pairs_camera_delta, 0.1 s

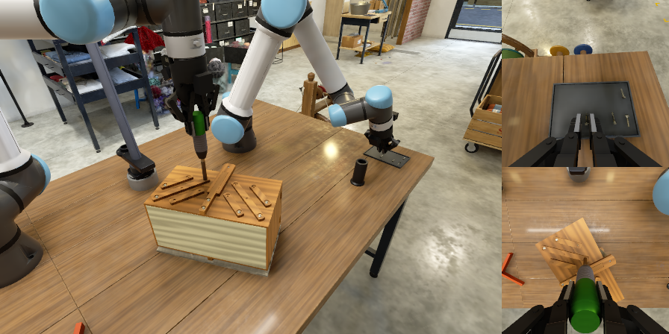R -122 -100 646, 3 82 57, 70 -42 58, 31. L 505 -74 1090, 39 52 76, 67 41 -62, 10. Camera 619, -3 -82 -57

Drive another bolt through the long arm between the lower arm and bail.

R: position x=+0 y=+2 z=+2 rotation rx=-0.1 ry=+0.0 rz=+0.0 grip=-10
